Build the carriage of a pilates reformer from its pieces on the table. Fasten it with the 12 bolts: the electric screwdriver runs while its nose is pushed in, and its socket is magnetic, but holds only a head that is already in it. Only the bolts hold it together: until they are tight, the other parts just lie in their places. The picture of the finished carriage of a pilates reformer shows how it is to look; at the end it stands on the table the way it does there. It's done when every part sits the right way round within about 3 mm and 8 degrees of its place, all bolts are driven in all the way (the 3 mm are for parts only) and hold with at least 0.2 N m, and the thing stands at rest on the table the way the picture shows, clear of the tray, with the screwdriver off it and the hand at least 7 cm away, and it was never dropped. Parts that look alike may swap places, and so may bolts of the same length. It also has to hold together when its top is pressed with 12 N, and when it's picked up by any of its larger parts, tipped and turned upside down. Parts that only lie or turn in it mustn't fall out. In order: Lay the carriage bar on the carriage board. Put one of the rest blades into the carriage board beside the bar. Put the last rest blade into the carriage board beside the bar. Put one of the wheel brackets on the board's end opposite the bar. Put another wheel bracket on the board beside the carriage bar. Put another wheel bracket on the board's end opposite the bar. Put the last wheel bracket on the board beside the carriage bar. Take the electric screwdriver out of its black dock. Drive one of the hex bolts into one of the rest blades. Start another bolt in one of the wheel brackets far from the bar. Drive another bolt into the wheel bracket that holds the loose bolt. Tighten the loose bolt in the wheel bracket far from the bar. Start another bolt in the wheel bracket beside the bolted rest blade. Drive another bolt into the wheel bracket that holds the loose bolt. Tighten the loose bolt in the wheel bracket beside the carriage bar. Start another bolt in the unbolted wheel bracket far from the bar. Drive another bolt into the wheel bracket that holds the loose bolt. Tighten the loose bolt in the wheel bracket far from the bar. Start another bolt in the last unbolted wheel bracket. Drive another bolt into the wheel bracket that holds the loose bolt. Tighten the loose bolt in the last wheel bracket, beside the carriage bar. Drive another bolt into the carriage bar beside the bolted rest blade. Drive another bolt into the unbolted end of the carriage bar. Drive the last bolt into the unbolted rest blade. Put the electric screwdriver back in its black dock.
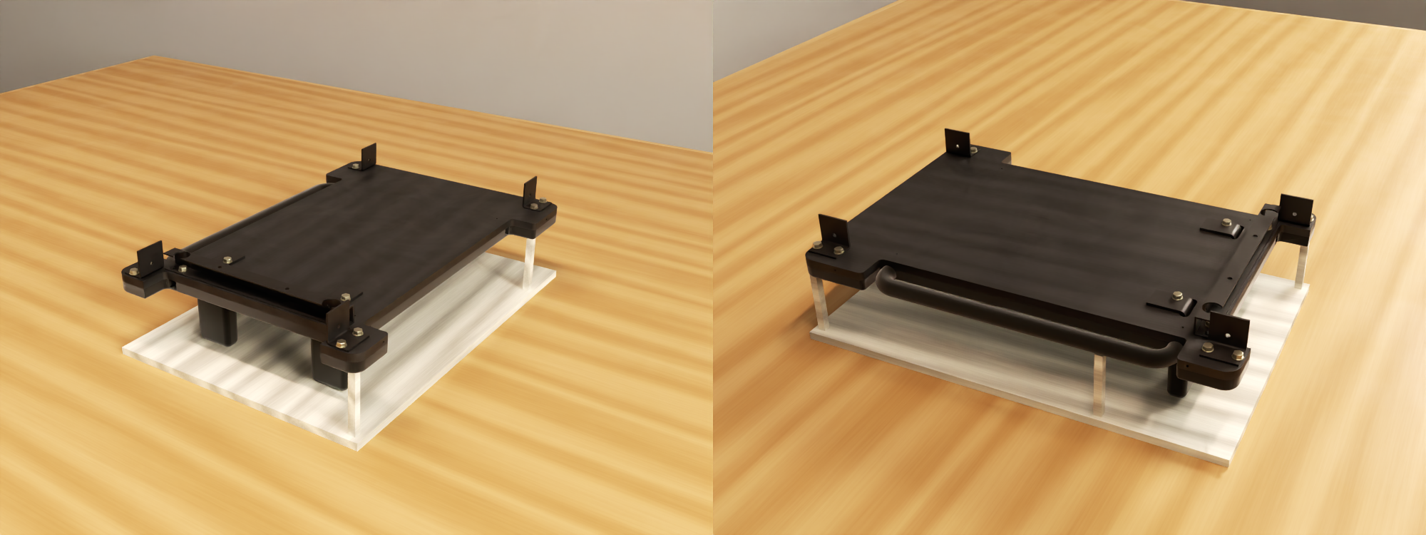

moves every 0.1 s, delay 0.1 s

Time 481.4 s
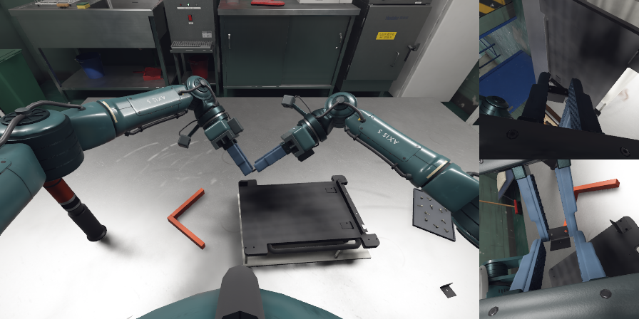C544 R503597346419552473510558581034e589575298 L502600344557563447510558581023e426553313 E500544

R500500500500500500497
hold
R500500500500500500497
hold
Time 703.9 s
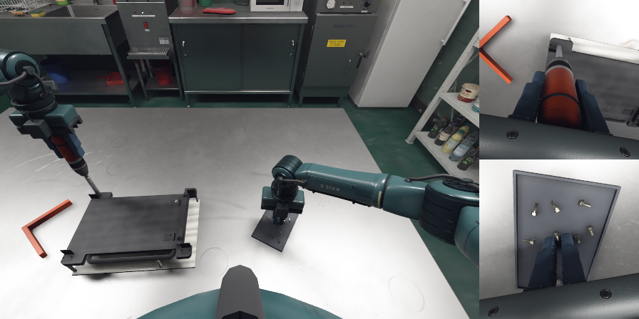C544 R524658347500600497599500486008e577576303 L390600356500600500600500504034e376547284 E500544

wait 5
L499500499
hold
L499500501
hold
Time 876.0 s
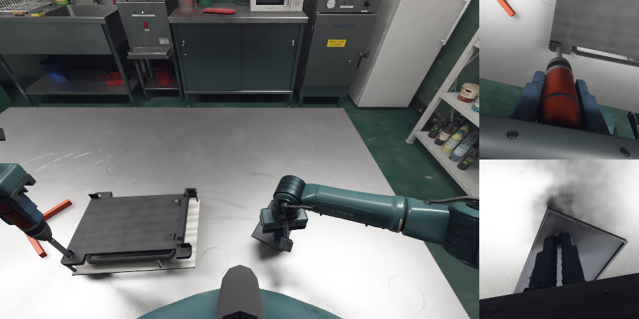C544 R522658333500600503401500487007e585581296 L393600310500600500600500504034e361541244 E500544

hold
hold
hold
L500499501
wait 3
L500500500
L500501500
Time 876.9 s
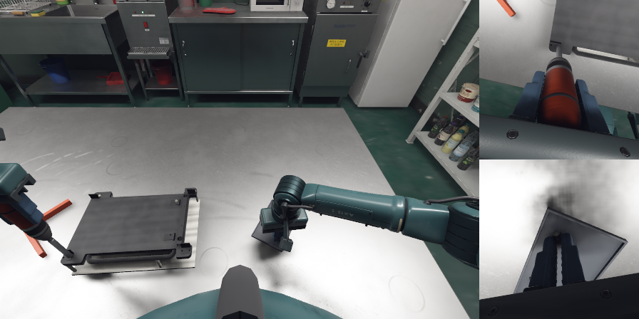C544 R522658333500600503401500487007e585581296 L393600310500600500600500504034e361541244 E500544

L500501500
L501500500
hold
hold
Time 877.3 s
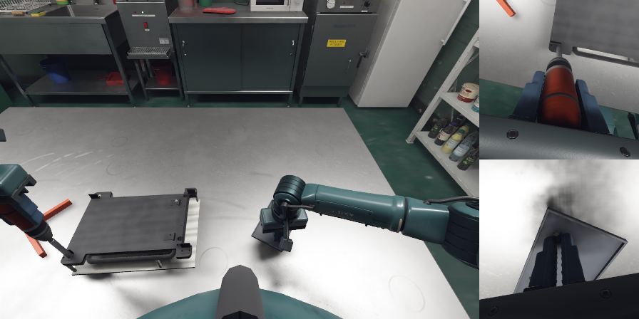C544 R522658333500600503401500487007e585581296 L393600310500600500600500504034e361542244 E500544

L500500500
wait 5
L500500501
hold
L501500501
L501500500
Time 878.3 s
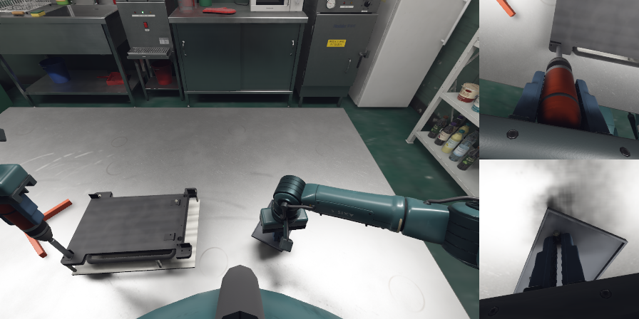C544 R522658333500600503401500487007e585581296 L393600310500600500600500504034e361542244 E500544

hold
hold
L500500500
L499500500
hold
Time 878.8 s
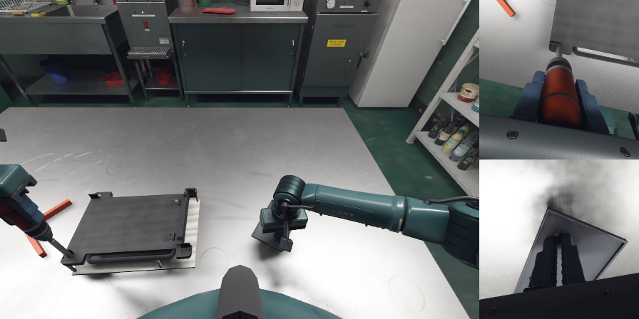C544 R522658333500600503401500487007e585581296 L393600310500600500600500504034e361542244 E500544

L500500501
hold
hold
L501500501
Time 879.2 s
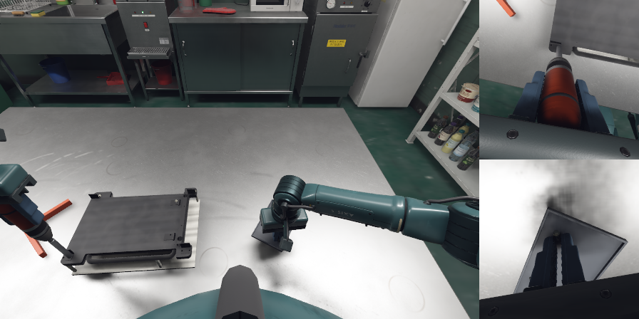C544 R522658333500600503401500487007e585581296 L393600310500600500600500504034e361542244 E500544

hold
L501500500
L501500499
L500500499
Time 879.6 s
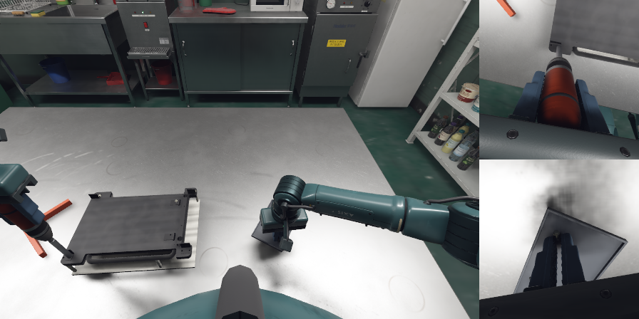C544 R522658333500600503401500487007e585581296 L393600310499600500600501504034e361542244 E500544

L499500500
hold
hold
hold
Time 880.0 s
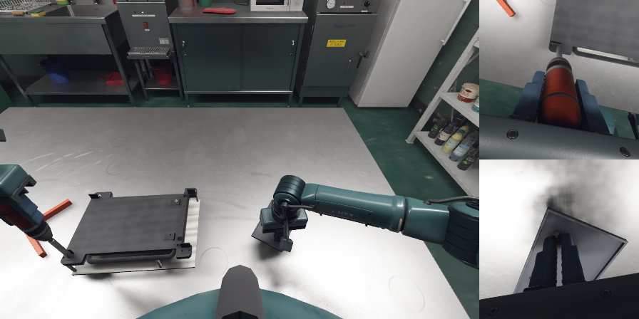C544 R522658333500600503401500487007e585581296 L393600310500600501600500504034e361541244 E500544

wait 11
R500503500501500500497
L500501500
R500503500500500500500 L500502500
L500503499
L500504499
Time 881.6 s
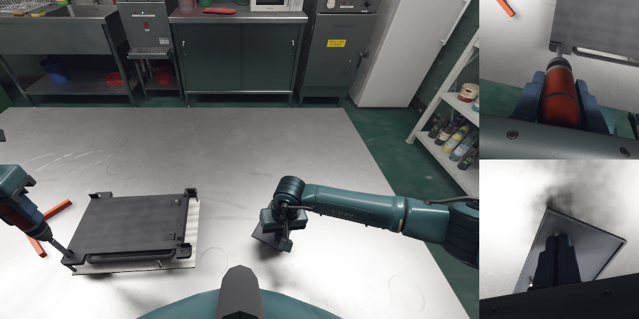C544 R522658333500600503401500487002e585581296 L393600310500600501600500504034e361541243 E500544

L500504500
R501501500 L500505500
R500494499
R500485499499500500500
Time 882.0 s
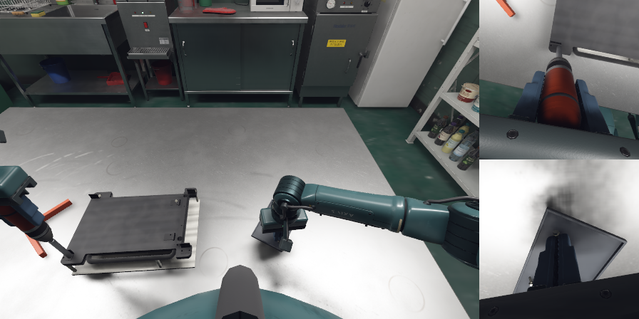C544 R522658333500600503401500487002e585581296 L393601310500600501600500504034e360541243 E500544

R497478498495502503500
R495479494489506506500
R490487487478512512500
R485492481468518517500
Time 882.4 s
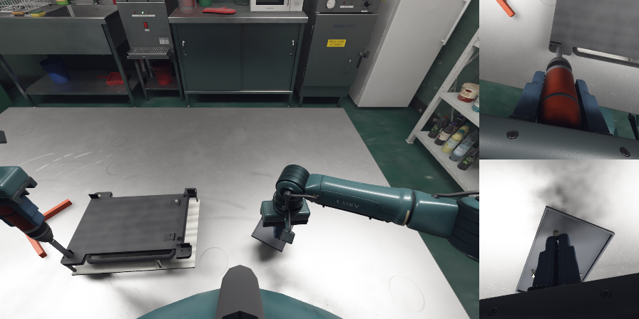C544 R520649330493599492400493493002e587579297 L393601310500600501600500504034e360541243 E500544

R482494479465522520500
R482493481466525520500
R482492483467528519500
R482491485469530518500
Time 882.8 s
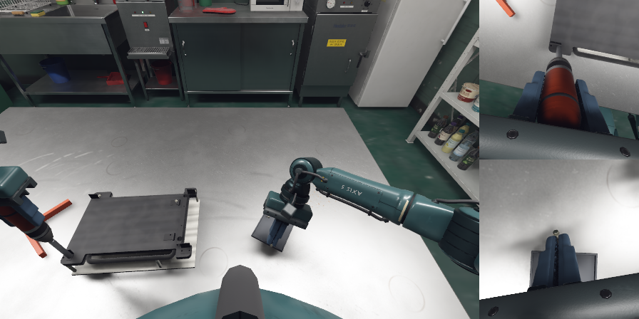C544 R513646322457577453411472537002e585586292 L393601310500600501600500504034e360541243 E500544

R482491487470532516500
R483491489471532514500
R486492492474530512500 L499501500
R488494494478528510500 L499498500
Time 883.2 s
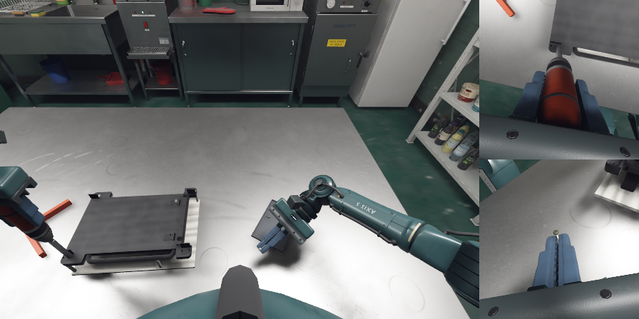C544 R505642317420541456446483583002e590595280 L393601310500600501600500504034e360541243 E500544

R491496496484521507500
R494498497489514504500 L500500500
R498498499495507502500
hold
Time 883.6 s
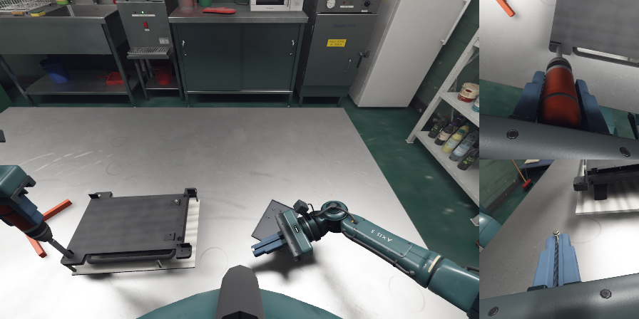C544 R502640315407526473472500596002e593598271 L393600310500600501600500504034e361541243 E500544

R500500500
hold
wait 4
L500500500500499500500
L500500500500497500500
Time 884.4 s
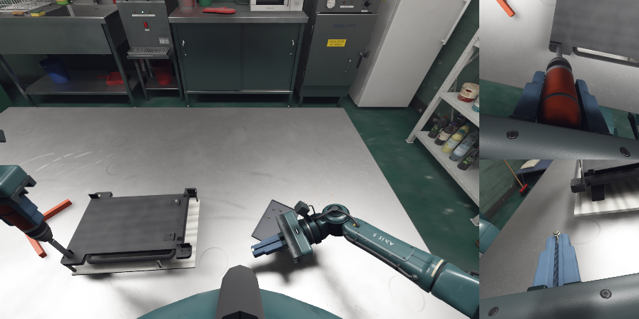C544 R502640315407526474473499596002e593598271 L393600310500600500600500505034e361541243 E500544

L500499501500496500500
hold
L500498501
L501497500
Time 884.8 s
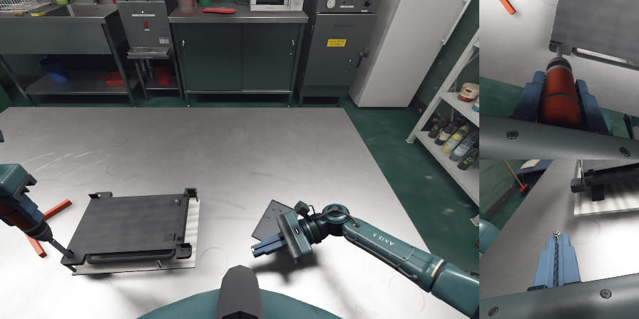C544 R502640315407526474473499596002e593598271 L393600310500600500600500508034e361542244 E500544

L501496500
L500495500
L500495500
L500496499
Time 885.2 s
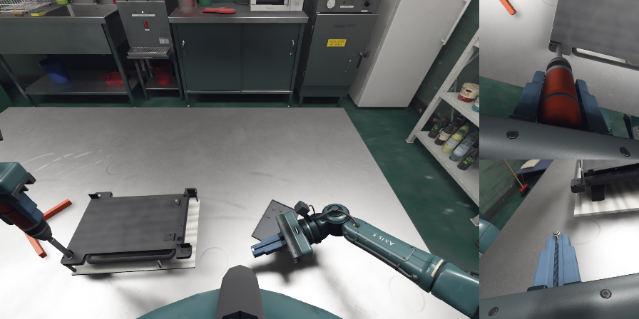C544 R502640315407526474473499596002e593598271 L393599310500600501600500508034e361541243 E500544

L500491500500501500500
L500482500500502500500
L505475501500502500500
L513474501500503500500
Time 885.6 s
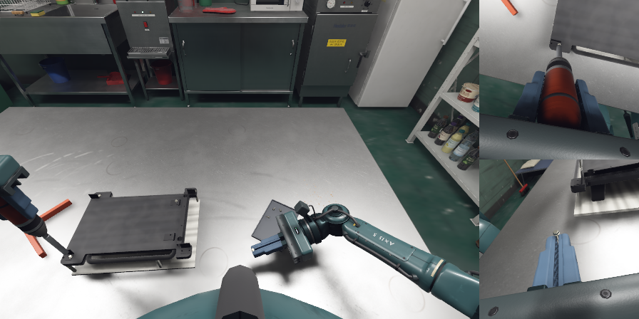C544 R502640315407526474473499596002e593598271 L394593310500600500600500506034e361541244 E500544

L525480502
L540491502e504501526
L549499502
L552501501e509502537
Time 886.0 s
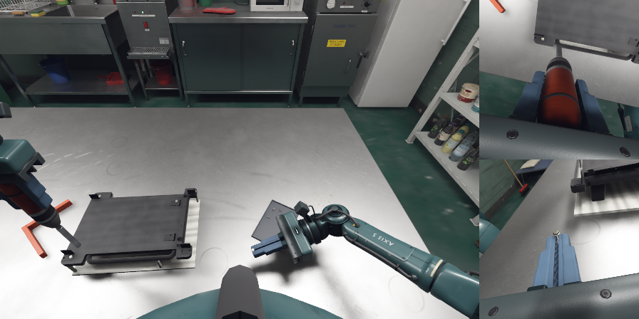C544 R502641315407526474473499596002e593599271 L409589311500600501600500504034e362543254 E500544

Re502504499 L552501500
L553500499e516502542
Re502502500 L553500499
L553499500e525498546
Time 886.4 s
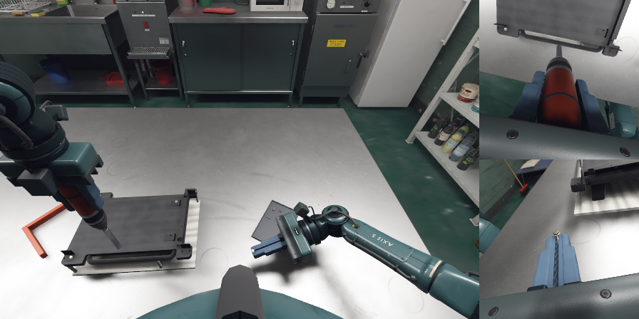C544 R502641315407526474473499596002e592600271 L429590311500600501600500504034e367546268 E500544

L553501500
L552498501
L552501500
L552500502
